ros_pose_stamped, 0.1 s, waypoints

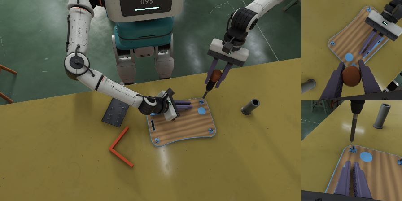R 458 153 27, -14 80 -58, 99 17 0, 8. L 445 224 204, 28 -20 -94, -58 -82 0, 35. Base. Camera 806 -93 871, -43 7 -90, 16 99 0
right_pose: {position: {x: 0.4576, y: 0.1531, z: 0.0273}, orientation: {x: -0.573, y: -0.680, z: -0.295, w: 0.350}}
right_gripper: {position: 0.0081}
left_pose: {position: {x: 0.4454, y: 0.2236, z: 0.2043}, orientation: {x: 0.939, y: -0.297, z: 0.168, w: 0.053}}
left_gripper: {position: 0.0347}
base: {forward: 0.0000, left: 0.0000, turn_left: 0.000}

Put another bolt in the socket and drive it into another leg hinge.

right_pose: {position: {x: 0.4574, y: 0.1526, z: 0.0243}, orientation: {x: -0.573, y: -0.681, z: -0.292, w: 0.349}}
right_gripper: {position: 0.0091}
left_pose: {position: {x: 0.4454, y: 0.2236, z: 0.2003}, orientation: {x: 0.939, y: -0.296, z: 0.167, w: 0.052}}
left_gripper: {position: 0.0247}
